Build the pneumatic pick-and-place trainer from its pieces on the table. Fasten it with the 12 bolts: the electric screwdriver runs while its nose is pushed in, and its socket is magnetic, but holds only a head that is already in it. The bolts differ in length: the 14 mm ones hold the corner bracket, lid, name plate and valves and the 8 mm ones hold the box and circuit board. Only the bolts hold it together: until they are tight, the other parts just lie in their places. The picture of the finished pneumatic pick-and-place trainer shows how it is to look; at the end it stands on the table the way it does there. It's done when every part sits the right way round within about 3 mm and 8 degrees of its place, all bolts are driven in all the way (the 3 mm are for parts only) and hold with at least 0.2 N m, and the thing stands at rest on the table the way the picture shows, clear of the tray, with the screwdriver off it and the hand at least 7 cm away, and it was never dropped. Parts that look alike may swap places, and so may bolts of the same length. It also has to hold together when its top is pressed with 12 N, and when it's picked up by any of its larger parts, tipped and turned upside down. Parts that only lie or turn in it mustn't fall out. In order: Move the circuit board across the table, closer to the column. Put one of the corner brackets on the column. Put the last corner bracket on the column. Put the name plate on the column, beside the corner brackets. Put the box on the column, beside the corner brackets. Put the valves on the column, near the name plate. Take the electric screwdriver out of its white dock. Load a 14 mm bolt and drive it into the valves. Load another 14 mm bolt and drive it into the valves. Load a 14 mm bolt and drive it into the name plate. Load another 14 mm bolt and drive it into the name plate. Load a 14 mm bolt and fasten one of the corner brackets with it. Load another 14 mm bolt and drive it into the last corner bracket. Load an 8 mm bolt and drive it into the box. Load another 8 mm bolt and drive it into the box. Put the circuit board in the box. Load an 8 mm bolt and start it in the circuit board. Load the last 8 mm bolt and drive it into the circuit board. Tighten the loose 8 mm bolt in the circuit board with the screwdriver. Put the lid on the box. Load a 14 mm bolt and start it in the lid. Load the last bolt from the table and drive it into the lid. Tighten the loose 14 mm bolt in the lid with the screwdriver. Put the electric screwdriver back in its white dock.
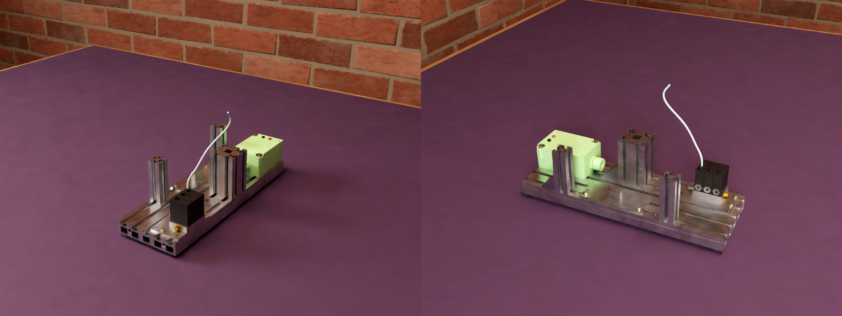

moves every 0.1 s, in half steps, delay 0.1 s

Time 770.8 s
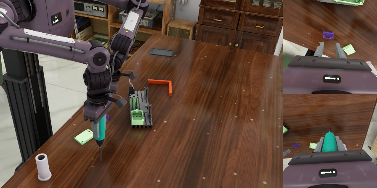C532 R466667450501600501463501407036e400569431 L464692533483598498508499400039e494601602

hold
hold
hold
hold
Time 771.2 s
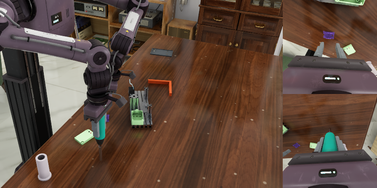C532 R466666450501600501463501407036e400569431 L464692533483598498508499400039e494601602

hold
hold
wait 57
L498510504
L501522507
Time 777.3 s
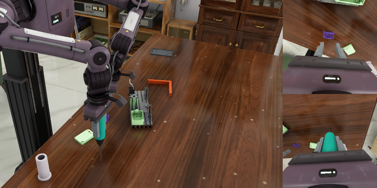C532 R466666450501600501463501407036e400569431 L464692533483598498508499400039e494601602

L501538510
L499548511499502498500
L498542510
L498526507
